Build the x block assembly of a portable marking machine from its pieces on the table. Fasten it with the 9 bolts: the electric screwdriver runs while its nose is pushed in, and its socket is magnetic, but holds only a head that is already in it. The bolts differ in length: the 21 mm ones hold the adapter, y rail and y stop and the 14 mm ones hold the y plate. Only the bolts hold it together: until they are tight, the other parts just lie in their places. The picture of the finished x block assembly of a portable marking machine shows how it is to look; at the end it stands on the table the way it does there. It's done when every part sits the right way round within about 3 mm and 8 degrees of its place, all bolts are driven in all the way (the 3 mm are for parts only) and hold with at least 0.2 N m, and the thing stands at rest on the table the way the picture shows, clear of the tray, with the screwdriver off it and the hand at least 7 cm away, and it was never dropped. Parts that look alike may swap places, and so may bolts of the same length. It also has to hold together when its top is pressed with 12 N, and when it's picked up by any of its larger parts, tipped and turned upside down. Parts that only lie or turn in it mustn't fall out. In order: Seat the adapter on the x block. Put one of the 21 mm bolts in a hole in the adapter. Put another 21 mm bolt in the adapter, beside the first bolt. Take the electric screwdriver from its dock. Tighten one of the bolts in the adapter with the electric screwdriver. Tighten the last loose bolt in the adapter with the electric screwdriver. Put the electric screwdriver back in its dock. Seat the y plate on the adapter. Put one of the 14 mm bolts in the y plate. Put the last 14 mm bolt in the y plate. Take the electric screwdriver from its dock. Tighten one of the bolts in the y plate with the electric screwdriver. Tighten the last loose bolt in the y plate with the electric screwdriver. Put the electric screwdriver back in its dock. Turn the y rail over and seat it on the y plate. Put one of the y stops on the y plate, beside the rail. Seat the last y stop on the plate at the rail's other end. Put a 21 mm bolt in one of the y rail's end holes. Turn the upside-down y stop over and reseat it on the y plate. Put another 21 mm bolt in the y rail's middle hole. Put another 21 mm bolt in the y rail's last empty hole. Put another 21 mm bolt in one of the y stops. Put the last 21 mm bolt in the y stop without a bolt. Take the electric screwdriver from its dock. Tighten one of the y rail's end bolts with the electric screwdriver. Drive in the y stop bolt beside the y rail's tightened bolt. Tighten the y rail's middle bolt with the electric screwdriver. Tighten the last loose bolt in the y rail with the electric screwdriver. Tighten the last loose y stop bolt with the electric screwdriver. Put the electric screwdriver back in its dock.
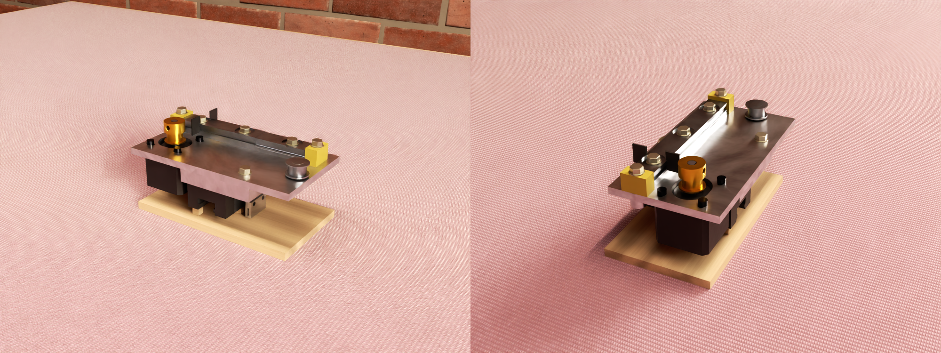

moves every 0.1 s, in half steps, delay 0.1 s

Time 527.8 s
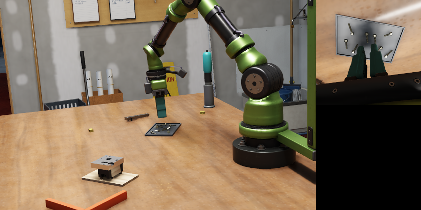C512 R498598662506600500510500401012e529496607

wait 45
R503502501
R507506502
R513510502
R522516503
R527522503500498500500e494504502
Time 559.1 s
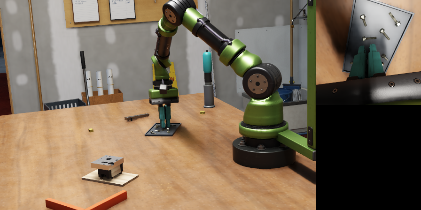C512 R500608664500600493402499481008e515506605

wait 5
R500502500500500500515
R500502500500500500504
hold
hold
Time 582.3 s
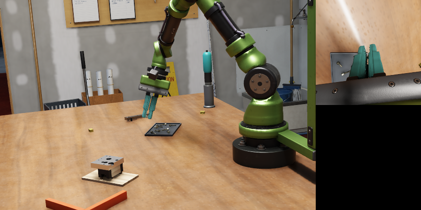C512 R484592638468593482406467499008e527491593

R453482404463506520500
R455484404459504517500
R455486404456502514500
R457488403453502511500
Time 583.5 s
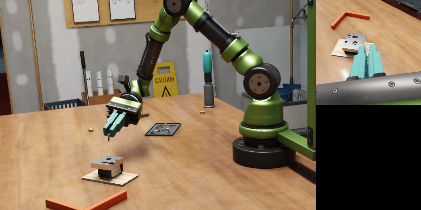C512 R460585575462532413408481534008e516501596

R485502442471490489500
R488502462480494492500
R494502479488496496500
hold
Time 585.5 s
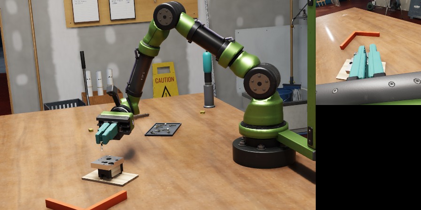C512 R457586563470516406405495530008e508510597

R508504480
R516506467
R521508458e498492475
R523510451
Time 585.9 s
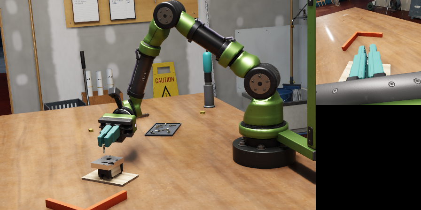C512 R459587558470516406405495530008e508509596

R519512453
R516512460
R509510473
R505508485
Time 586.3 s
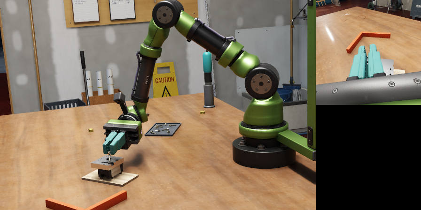C512 R463589549470516406405495530008e507508591

hold
hold
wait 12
R500502500498500501500
R503502501497500503500
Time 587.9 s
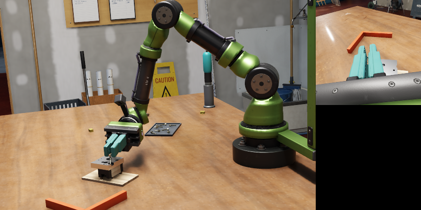C512 R463590548470516406405495530008e507508590

R503504501
R502506499
R500506500
R498506501
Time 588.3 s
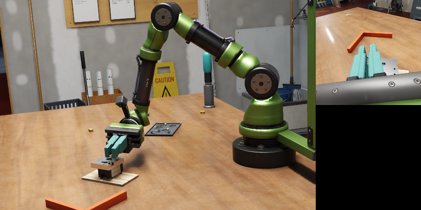C512 R464591548470514406405494530008e506510591

R498506501
R500508500
hold
hold
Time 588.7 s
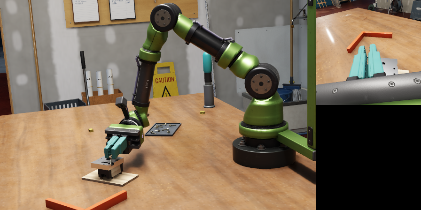C512 R463591548470514406405494530008e506510592

hold
hold
hold
R500506500
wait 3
R500508500
hold
hold
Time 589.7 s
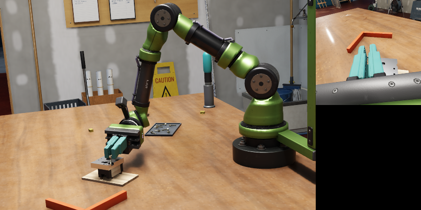C512 R463591548470513406405494530008e505510592

hold
hold
Re505500515
hold
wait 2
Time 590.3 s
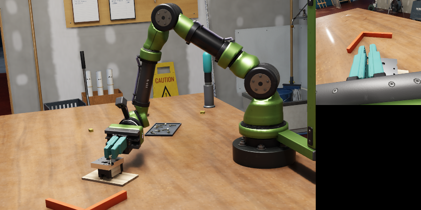C512 R463591548470513406405494530008e506510594

hold
R502506499
R502504499
R502502499
R502502499503500497500
R504502499505500496500
R503504501503500497500
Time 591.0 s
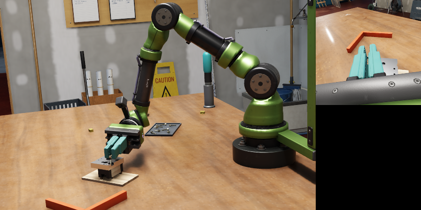C512 R463591548470515406405494530008e506510593

R503506501
R503508501
R503508501
R501504502
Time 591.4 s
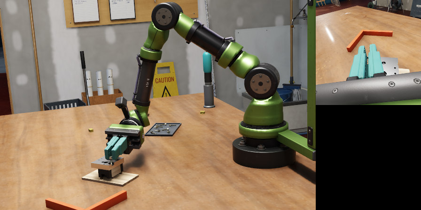C512 R464592548470516406405495530008e506510593

R501506502
R501506502
R501506502
R501508502
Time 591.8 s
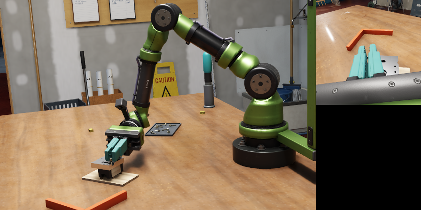C512 R464593548470516406405495530008e506511593

R501508502
R503506501
R503506501
R503508501
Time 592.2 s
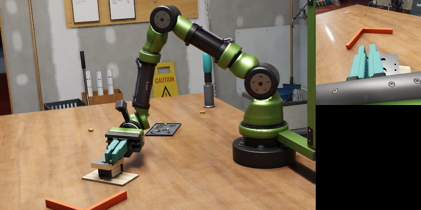C512 R464594548470516406405495530008e505512593

hold
hold
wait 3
Re503502514
hold
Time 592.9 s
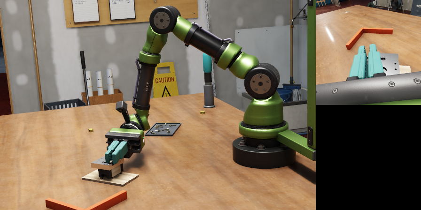C512 R464594548470515406405495530008e505512594

R501506502502500499514
R503506501502500499508
R503504501
hold
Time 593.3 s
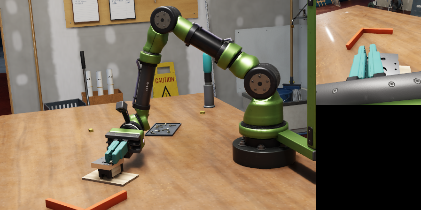C512 R464595548470515406405494530008e505512596

hold
hold
hold
hold
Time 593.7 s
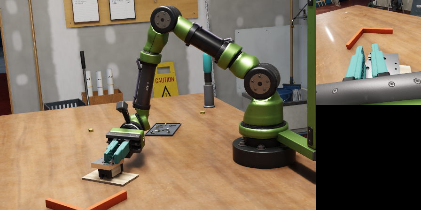C512 R464595548470515406405494530016e506512596

hold
hold
hold
hold
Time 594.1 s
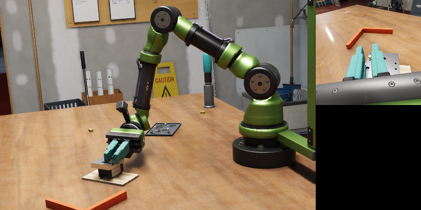C512 R464595548470515406405494530016e506512596

hold
hold
hold
hold
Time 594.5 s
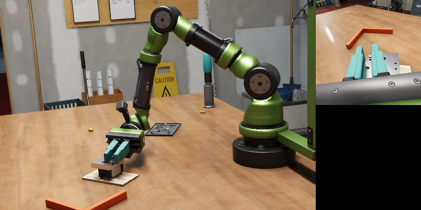C512 R464595548470515406405494530016e506512596

hold
hold
hold
hold
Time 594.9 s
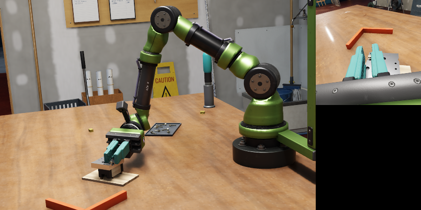C512 R464595548470515406405494530016e506512596

hold
hold
hold
hold
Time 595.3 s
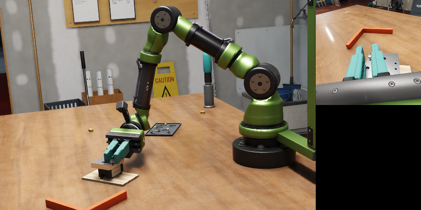C512 R464595548470515406405494530016e506512596

hold
hold
hold
hold
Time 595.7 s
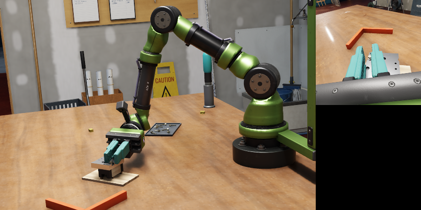C512 R464595548470515406405494530016e506512596

hold
hold
hold
hold
